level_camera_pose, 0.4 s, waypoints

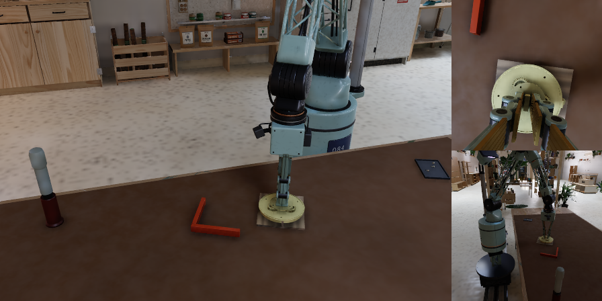R 154 677 931, 0 100 0, 14 0 99, 15. Base. Camera 736, 0 49 87, 100 0 0
R539669483500600500514500599015 B500500500

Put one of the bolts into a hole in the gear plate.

R540666483500600500512500599015
